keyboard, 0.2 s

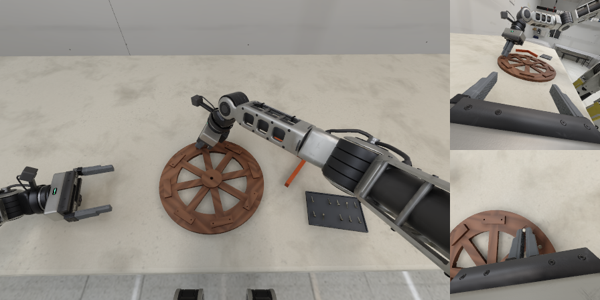R -81 512 413, -49 86 13, 31 4 95, 6. L -308 482 241, 96 11 27, 27 0 -96, 109. Base. Head 0 53. Camera 547, 0 80 60, 100 0 0

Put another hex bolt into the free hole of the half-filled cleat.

R> x6
